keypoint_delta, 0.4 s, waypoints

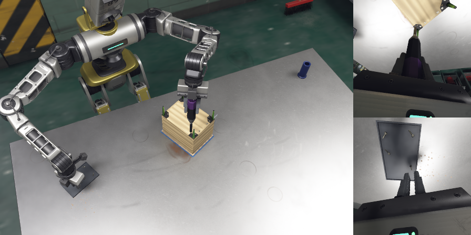R -441 1335 578, 0 100 0, 90 0 -43, 12. L 48 1054 765, -3 95 -31, 99 0 -12, 34. Base. Camera 2148, -1 82 57, 100 1 0

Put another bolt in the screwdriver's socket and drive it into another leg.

R499503501500500498500500498 L500498501490501501509501498 B500500500
